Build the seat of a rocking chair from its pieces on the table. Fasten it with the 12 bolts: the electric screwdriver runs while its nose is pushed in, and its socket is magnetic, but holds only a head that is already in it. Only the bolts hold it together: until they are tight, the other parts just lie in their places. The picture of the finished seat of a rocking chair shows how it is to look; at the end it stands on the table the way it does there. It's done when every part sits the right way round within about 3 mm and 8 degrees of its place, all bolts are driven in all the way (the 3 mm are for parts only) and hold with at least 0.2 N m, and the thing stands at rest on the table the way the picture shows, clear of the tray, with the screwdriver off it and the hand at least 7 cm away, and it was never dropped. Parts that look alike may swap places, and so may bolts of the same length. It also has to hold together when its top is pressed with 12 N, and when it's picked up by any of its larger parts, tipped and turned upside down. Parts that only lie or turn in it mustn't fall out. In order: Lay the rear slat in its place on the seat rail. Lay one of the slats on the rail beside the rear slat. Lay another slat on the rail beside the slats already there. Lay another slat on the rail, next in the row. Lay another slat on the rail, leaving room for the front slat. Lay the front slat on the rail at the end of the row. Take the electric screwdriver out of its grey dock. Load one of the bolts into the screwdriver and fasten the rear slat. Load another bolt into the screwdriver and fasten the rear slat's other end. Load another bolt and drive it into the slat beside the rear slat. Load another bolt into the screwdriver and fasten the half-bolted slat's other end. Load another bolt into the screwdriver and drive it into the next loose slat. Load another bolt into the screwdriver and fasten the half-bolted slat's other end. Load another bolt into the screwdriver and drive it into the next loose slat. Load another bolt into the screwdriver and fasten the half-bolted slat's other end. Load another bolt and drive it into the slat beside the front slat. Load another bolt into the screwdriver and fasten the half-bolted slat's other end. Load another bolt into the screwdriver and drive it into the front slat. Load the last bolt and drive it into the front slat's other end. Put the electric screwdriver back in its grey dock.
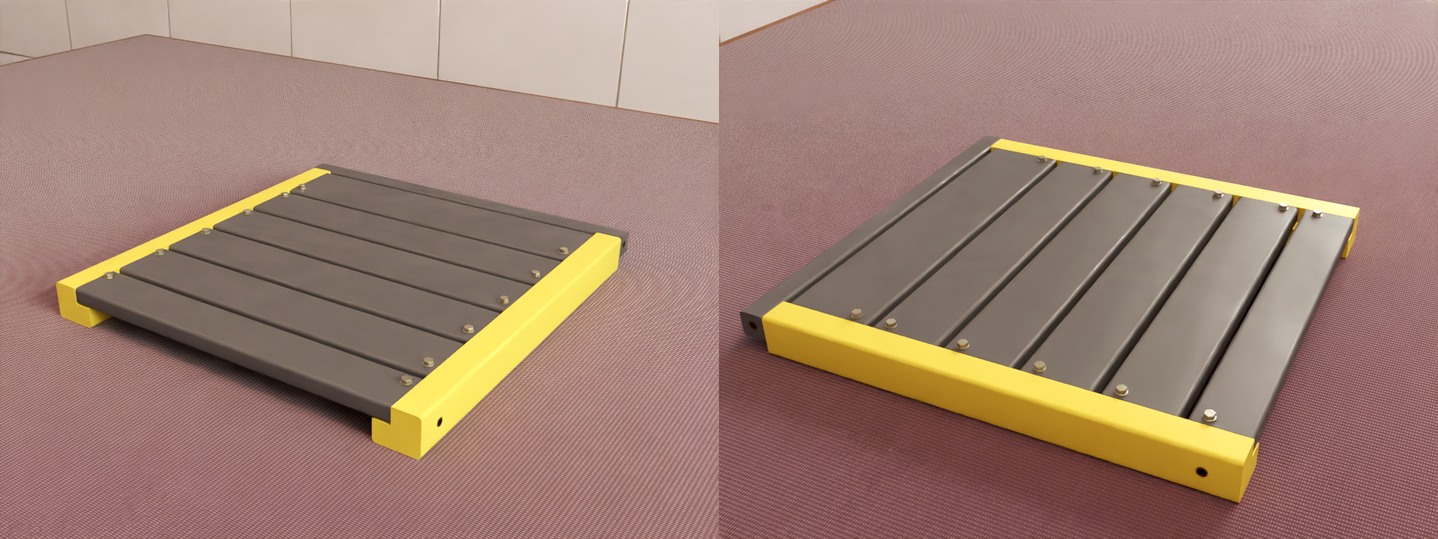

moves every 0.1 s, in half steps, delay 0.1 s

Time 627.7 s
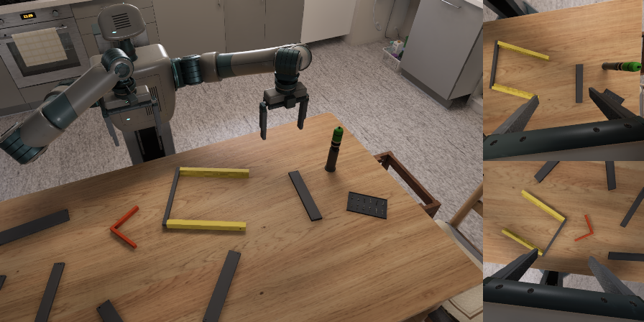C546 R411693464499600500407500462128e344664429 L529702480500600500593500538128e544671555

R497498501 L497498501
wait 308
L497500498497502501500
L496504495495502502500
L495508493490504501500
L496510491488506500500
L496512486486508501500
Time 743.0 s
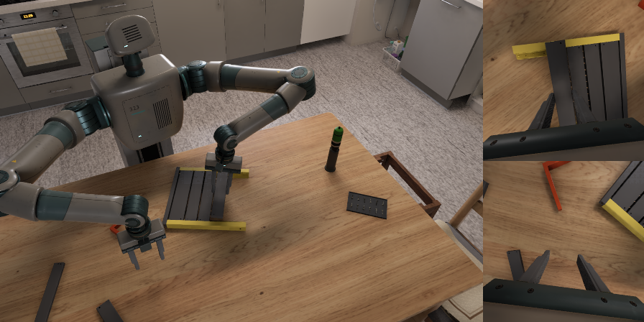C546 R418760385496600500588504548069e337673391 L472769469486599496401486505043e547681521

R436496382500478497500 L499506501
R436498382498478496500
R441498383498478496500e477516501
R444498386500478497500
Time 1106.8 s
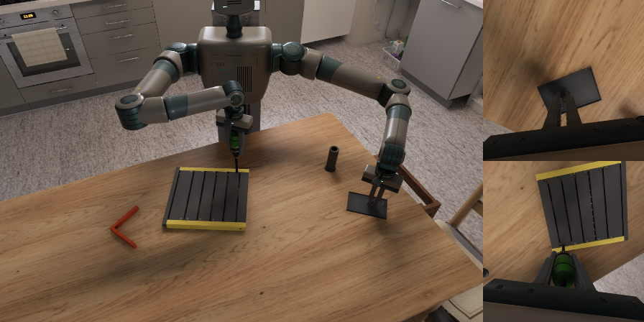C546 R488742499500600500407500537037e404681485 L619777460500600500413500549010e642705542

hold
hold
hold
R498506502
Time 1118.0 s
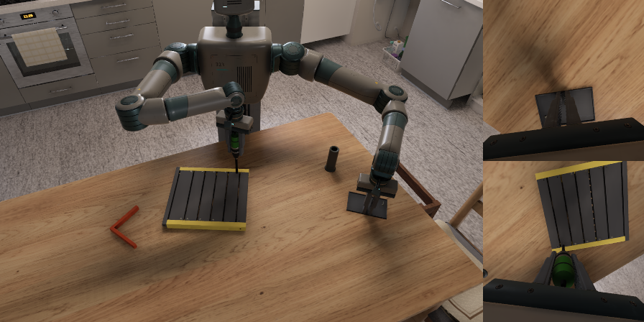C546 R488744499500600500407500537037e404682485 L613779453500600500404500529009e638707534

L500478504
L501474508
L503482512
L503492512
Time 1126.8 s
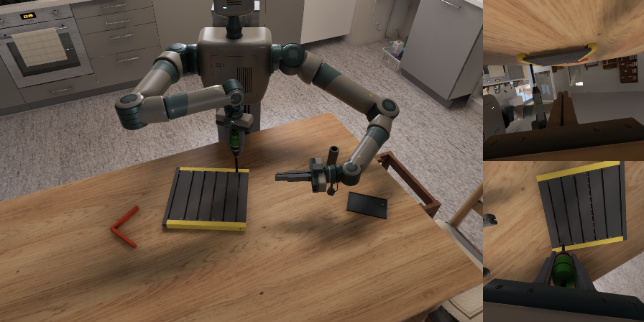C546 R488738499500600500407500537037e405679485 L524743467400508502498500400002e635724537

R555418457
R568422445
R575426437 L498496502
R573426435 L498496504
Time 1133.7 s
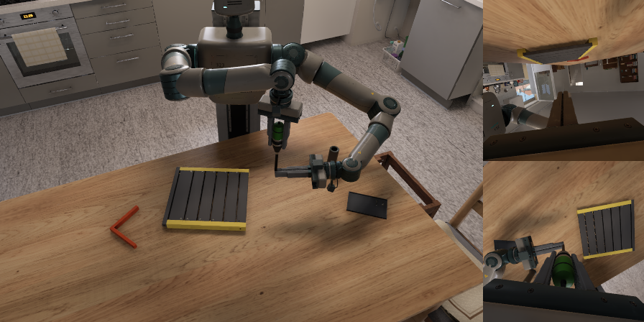C546 R525705468500600500407500536037e444656490 L524739468400509503497500400002e636722537

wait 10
L498498502500500500514
L498498502500500500508
L504500502
L522502502496500498500
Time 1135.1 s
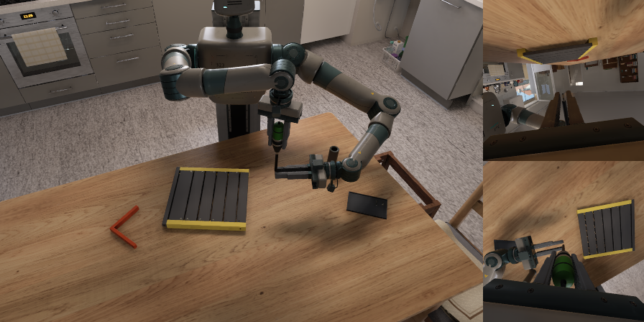C546 R525705468500600500407500537037e444656489 L524739468400508503497500400009e636722537

R492498499 L546506503491504493500
R477508492 L574514506476512481500
R454520477 L592522503461520470500
R426536460 L600530500450524461500
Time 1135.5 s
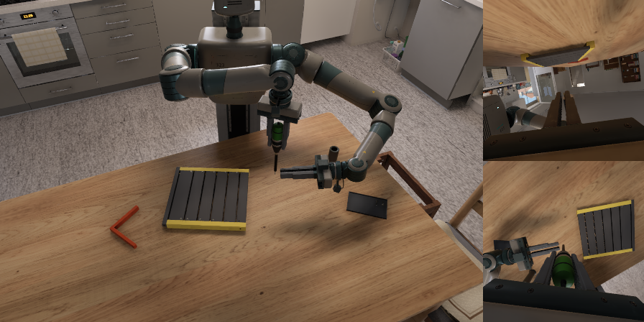C546 R523706467500600500407500536037e441657488 L533741468401515505493492401009e638718540

R405544448 L599534498444526458500
R395548443 L599536498442528456500
R393548443 L601536498444530454500
R395548445 L603538496444532454500
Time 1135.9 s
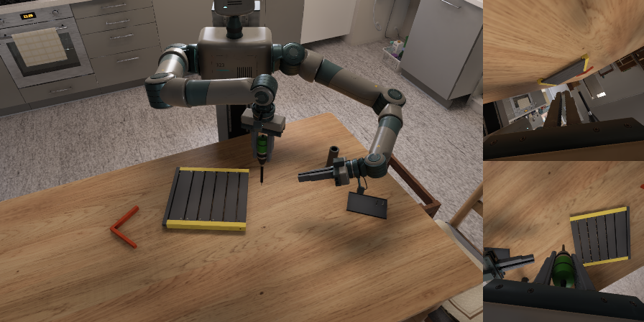C546 R507715457501600500407500537037e426664485 L551747467410541511473464411009e640712541

R393548445 L605538495446534454500
R390546438 L609538493450538457500e504470498
R392548437 L611536493452540457500
R409554446 L613534494456544455500
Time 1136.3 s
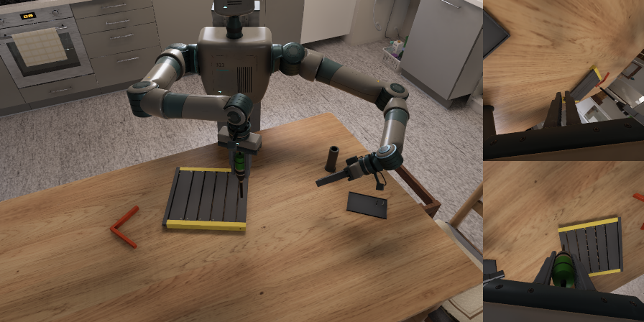C546 R489724447501600501407500536037e412670485 L569754466426566511445450433009e642707541

R436558461 L613534496458548456500
R466550478 L611530495462552456500
R487536493 L607530497466554456500
L605526495470556457500
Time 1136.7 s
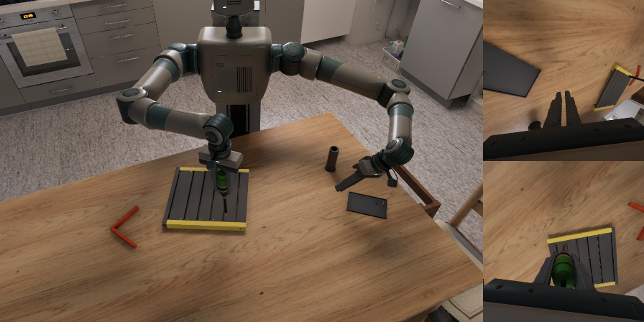C546 R479734440500600501407500537037e406676485 L589761465449585510418455466009e642704542

R498504502500500500500 L607526495474558455500
L609524493475558453500
L609526493477558453500
L605534493476556455500
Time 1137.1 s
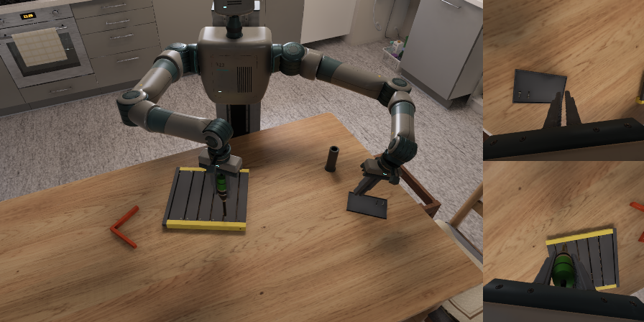C546 R478735440500600501407500537037e406677485 L608765464476597508403476503009e642702542

L595542494478552460500
L565550497485536472500
L534550499492520483500
L512534501
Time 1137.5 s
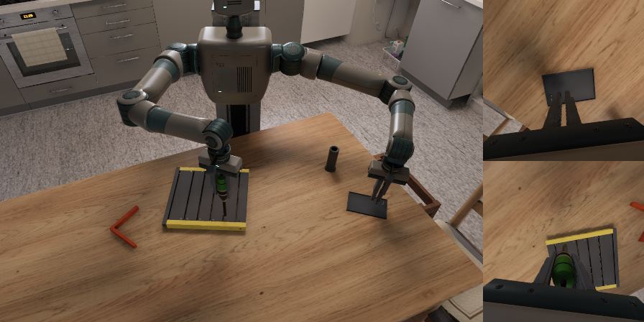C546 R479735440500600501407500536037e406677485 L623773462498600501405498531009e644703545

L502516500
hold
L498498502
hold
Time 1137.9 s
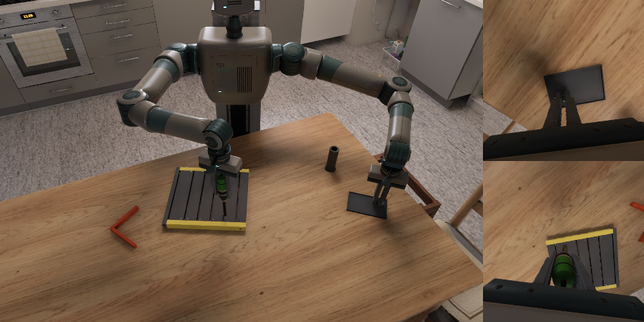C546 R478735440500600501407500536037e406677485 L624777462500600500406500533009e644704545

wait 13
R500498502
R500502500
R500506498
R500506500
R500506502
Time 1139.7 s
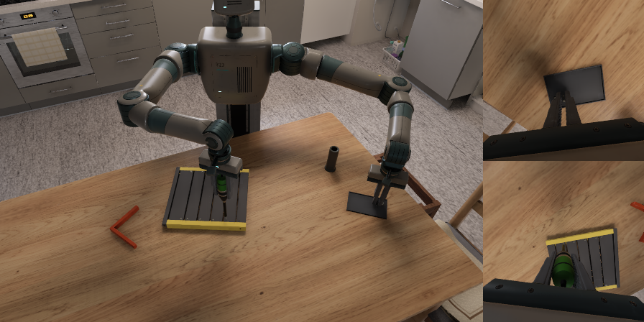C546 R479736439500600501407500537037e407678484 L624777462500600500406500533009e644704545

R498504502
R498504502
R498504502
R498506504
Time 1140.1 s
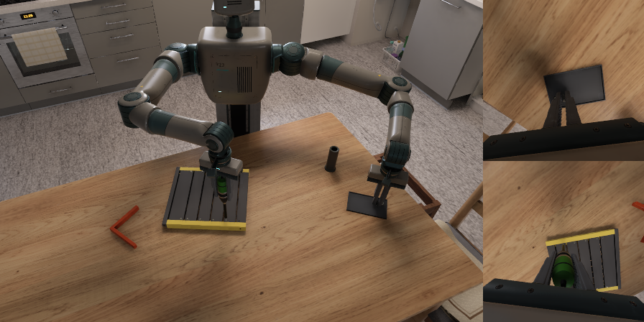C546 R479738439500600501407500536037e407679484 L624777462500600500406500533009e644704545

R498506504
R498504504
R498504502
R498506502
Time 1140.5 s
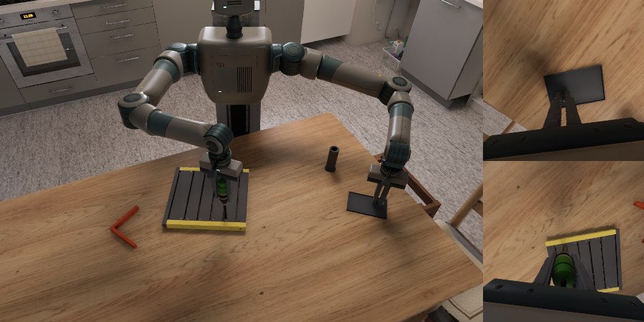C546 R479740439500600501407500536037e407680484 L624777462500600500406500533009e644704545

R498506502
R498506502
R498504504
R498506504
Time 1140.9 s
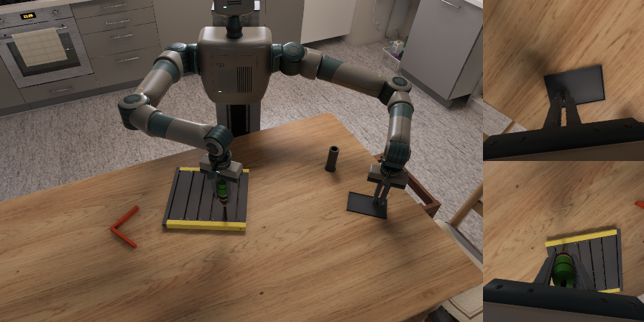C546 R479741439500600501407500536037e407680484 L624777462500600500406500533009e644704545

hold
hold
hold
hold
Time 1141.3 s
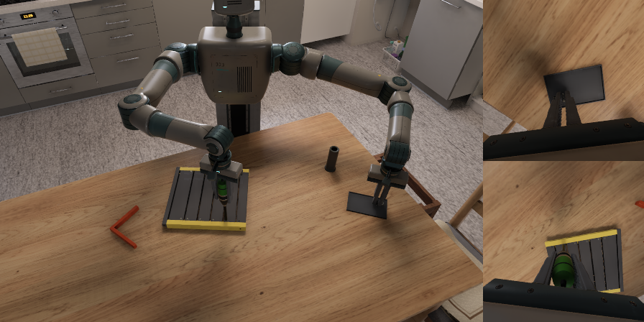C546 R479741439500600501407500536037e406681484 L624777462500600500406500533009e644704545

hold
R498504502e508516497
R498506502
R498508502
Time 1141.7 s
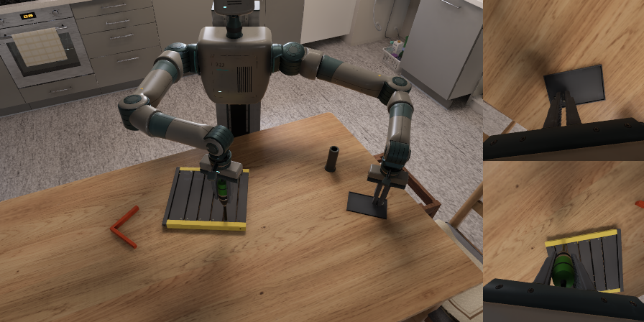C546 R479741439500600501407500536037e407682484 L624777462500600500406500533009e644704545

hold
R498508502
hold
hold
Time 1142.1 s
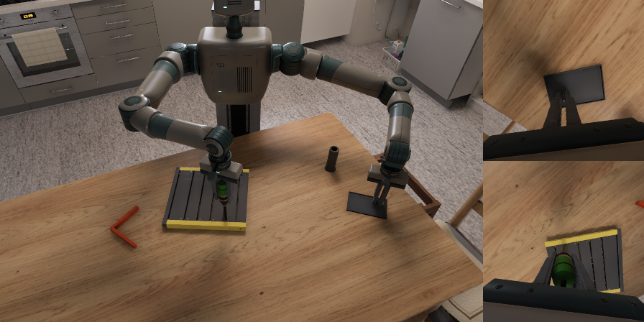C546 R479742439500600501407500537037e407682484 L624777462500600500406500533009e644704545

hold
R498508504
hold
hold
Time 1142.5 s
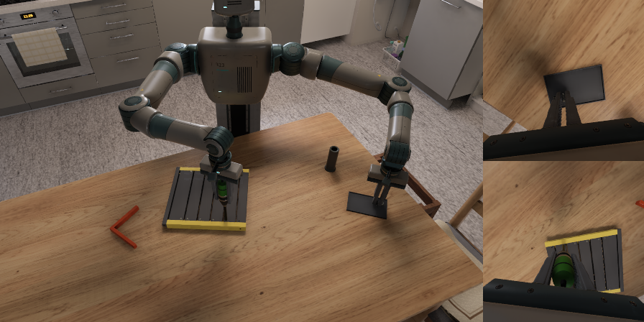C546 R479742439500600501407500536037e407682484 L624777462500600500406500533009e644704545

R498508502
hold
hold
hold
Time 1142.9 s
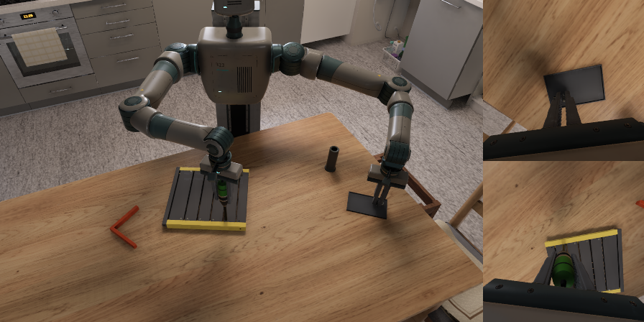C546 R479742439500600501407500536037e407682484 L624777462500600500406500533009e644704545

hold
R498508502
hold
hold
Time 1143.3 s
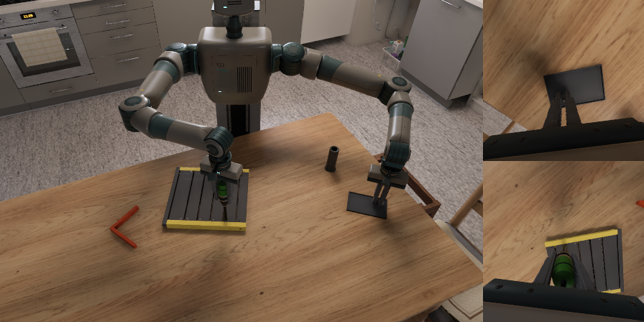C546 R479742439500600501407500536037e407683484 L624777462500600500406500533009e644704545

R498508504
hold
hold
R498508502
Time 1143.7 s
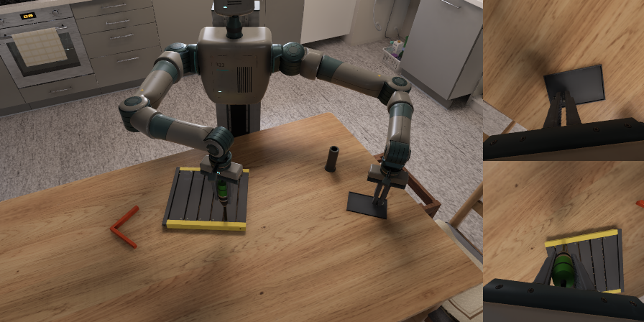C546 R479742439500600501407500536037e407683484 L624777462500600500406500533009e644704545

hold
hold
hold
R498508502
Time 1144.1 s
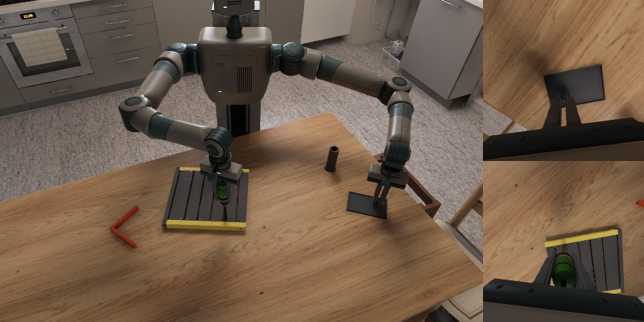C546 R479743439500600501407500536037e407683484 L624777462500600500406500533009e644704545

hold
hold
R498508504
hold
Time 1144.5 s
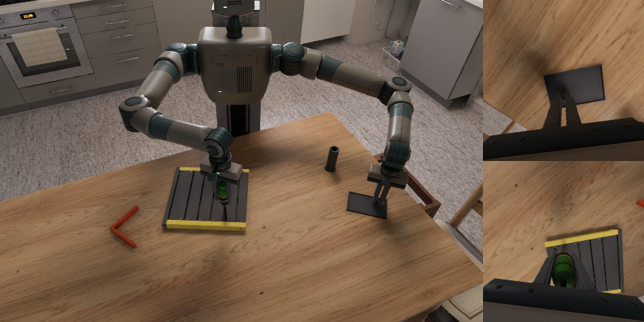C546 R479743439500600501407500536037e407683484 L624777462500600500406500533009e644704545

hold
R498508502
hold
hold
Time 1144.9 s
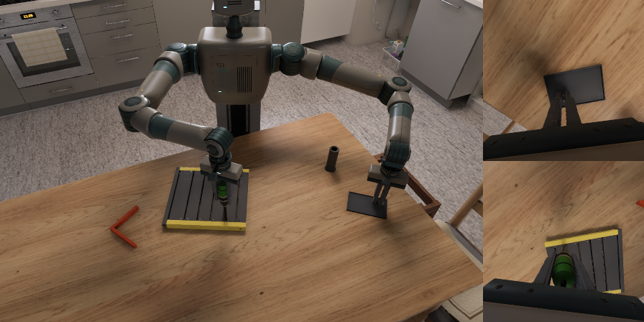C546 R479743439500600501407500536037e407683484 L624777462500600500406500533009e644704545

hold
hold
R498508502
hold
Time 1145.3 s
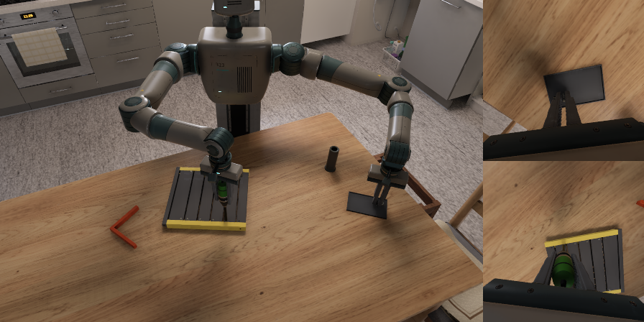C546 R479743439500600501407500536037e407683484 L624777462500600500406500533009e644704545

hold
R498508504
hold
R498510502
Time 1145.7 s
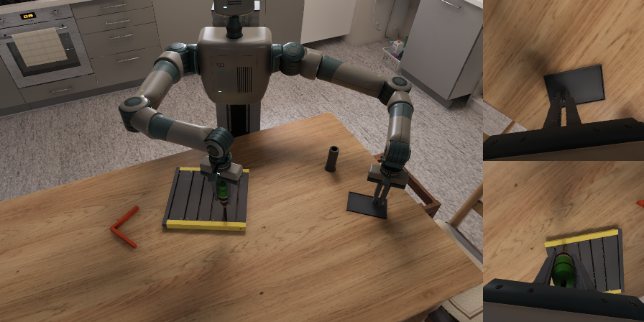C546 R479743439500600501407500536037e407683484 L624777462500600500406500533009e644704545

R498508502
hold
R498508502
hold
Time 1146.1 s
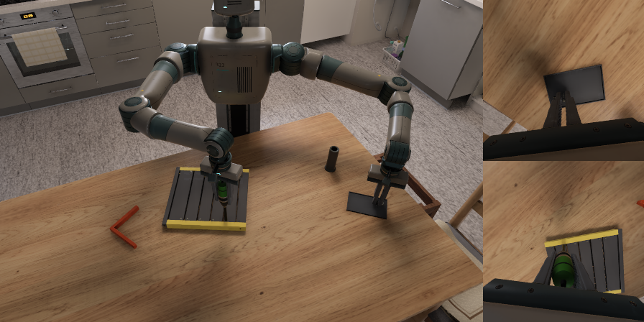C546 R479743439500600501407500536037e407683484 L624777462500600500406500533009e644704545

hold
R498510504
hold
hold
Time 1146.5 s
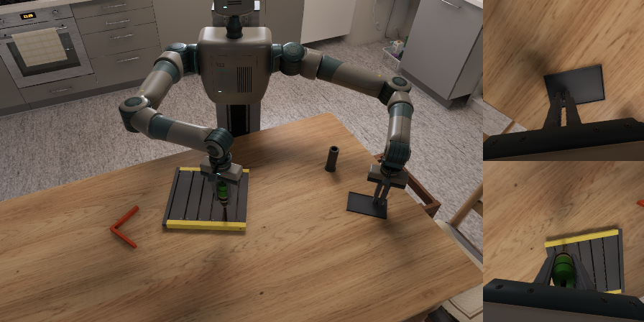C546 R479743439500600501407500536037e407683484 L624777462500600500406500533009e644704545

R498508502
hold
R498510502
hold
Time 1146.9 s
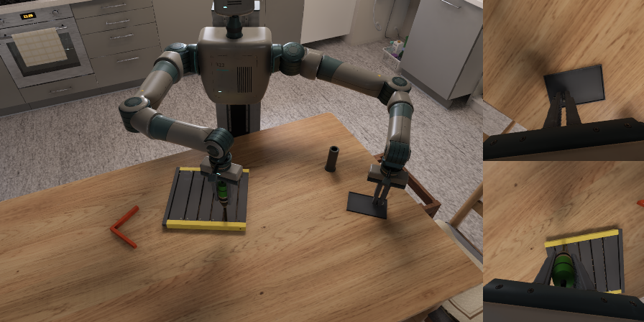C546 R479744439500600501407500536037e407683484 L624777462500600500406500533009e644704545

hold
hold
hold
hold
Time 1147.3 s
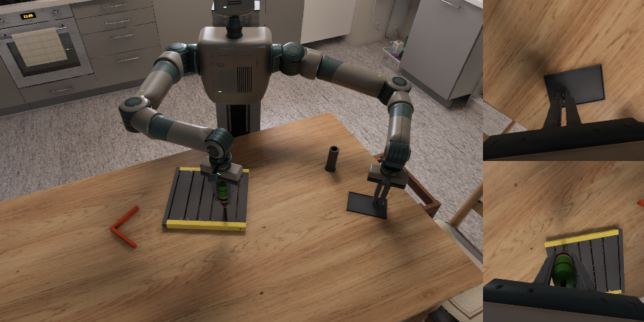C546 R479744439500600501407500535037e407683484 L624777462500600500406500533009e644704545

hold
hold
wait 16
L498500502
L500504502
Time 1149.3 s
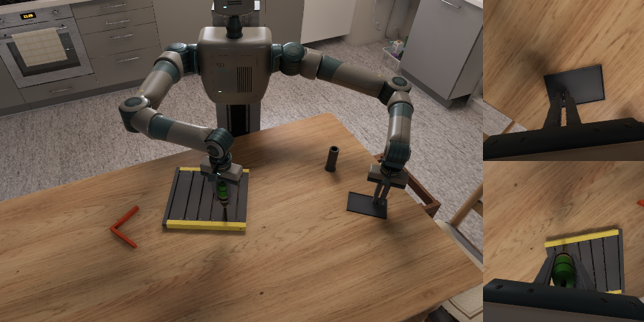C546 R479744439500600501407500536037e407683484 L624777462500600500406500533009e644704545

L500508502
L500510502
L500510502
L500510502
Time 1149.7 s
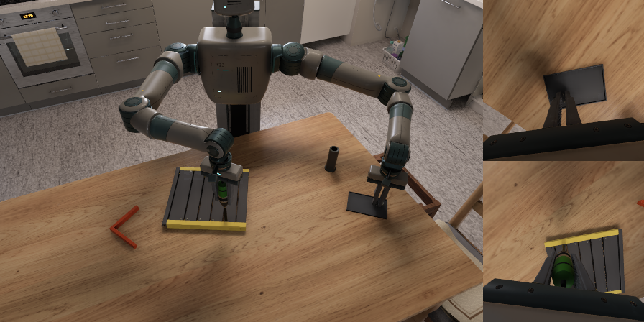C546 R479744439500600501407500536037e407683484 L624779462500600500406500533009e644705545

L500508502
hold
L498498502
hold
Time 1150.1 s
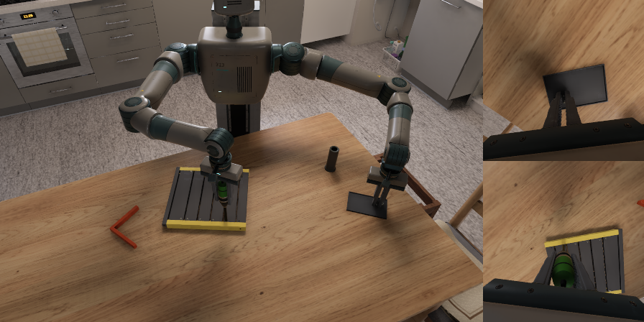C546 R479744439500600501407500536037e407683484 L624780463500600500406500533009e644705545

hold
hold
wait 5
L498498502500500500491
hold
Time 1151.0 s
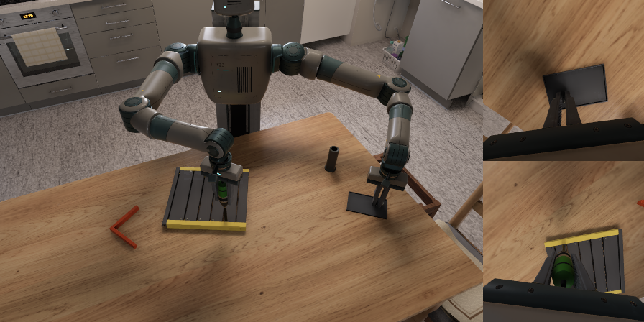C546 R479744439500600501407500536037e407683484 L624780463500600500406500533007e644705545

hold
hold
L498494502
L498474502
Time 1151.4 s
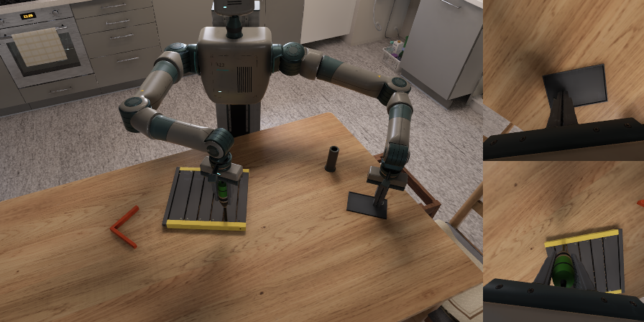C546 R479744439500600501407500536037e407683484 L624780463500600500406500533002e644705545

L488452503502496504500
L459436504507480515500
L429434507513466526500
L403446508520452536500
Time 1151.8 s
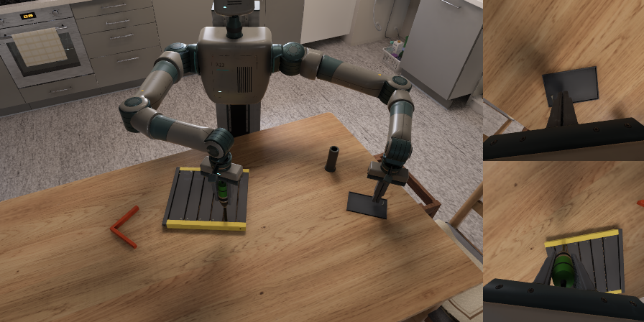C546 R479744439500600501407500536037e407683484 L619771463493600503403492524002e643703544

L391462509524448541500
R498510502 L385472508524444543500
L383474506524444543500
L385474504526444543500
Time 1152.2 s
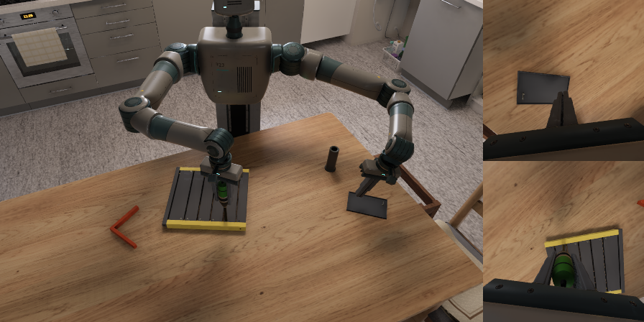C546 R479744439500600501407500536037e407683484 L600765464467594509406468489002e642705541

L385474502528446543500
L383472502532446543500
L379470504536448544500e494516495
L379466506538452544500
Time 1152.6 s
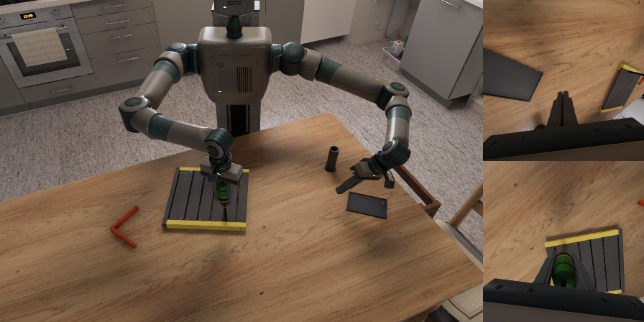C546 R479744439500600501407500536037e407683484 L580761465441580511426452454002e641708540

L382466510542454542500
L384468510546458541500
L388470513550460541500
L388470511552464542500
